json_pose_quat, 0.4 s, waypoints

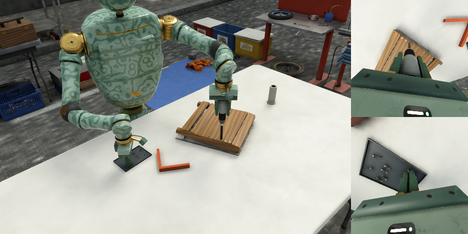R 506 -157 15, 0 0 -100, 91 -41 0, 3. L 600 253 205, 0 0 -100, -50 -87 0, 36. Base. Camera 1468 -292 893, -77 30 -57, 40 92 -6
{"right": {"position": [0.506, -0.157, 0.015], "rotation": [0.001, -0.838, -0.545, 0.001], "gripper": 0.003}, "left": {"position": [0.600, 0.253, 0.205], "rotation": [0.002, 0.966, -0.259, 0.000], "gripper": 0.036}, "base": [0.000, 0.000, 0.000]}

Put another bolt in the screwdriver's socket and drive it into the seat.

{"right": {"position": [0.506, -0.156, 0.015], "rotation": [0.001, -0.839, -0.545, 0.001], "gripper": 0.000}, "left": {"position": [0.600, 0.253, 0.197], "rotation": [0.001, 0.966, -0.259, -0.001], "gripper": 0.026}}
